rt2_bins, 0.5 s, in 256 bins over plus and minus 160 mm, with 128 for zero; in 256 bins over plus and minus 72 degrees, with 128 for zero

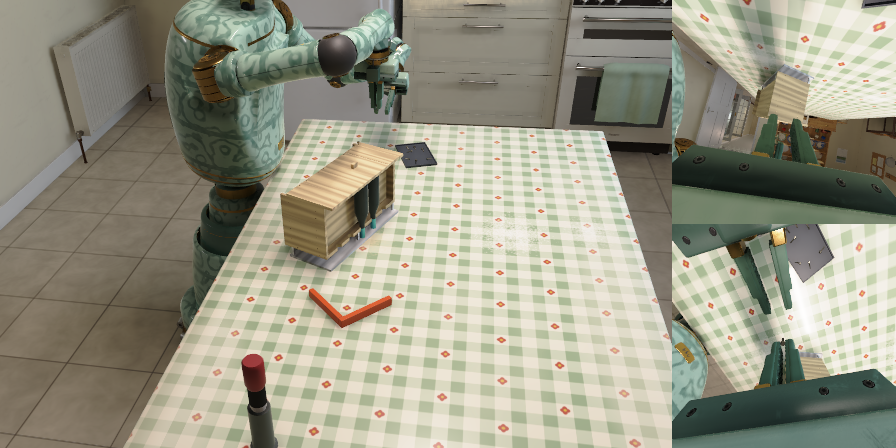R 437 0 988, 0 0 -100, 100 -9 0, 6. L 443 57 947, -8 -87 -48, 100 -8 -1, 20. Base. Camera 699 -1741 1723, -18 82 -54, 98 19 -4

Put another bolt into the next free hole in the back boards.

0 112 41 129 129 128 128 247 145 157 96 164 168 163 209 128 128 128
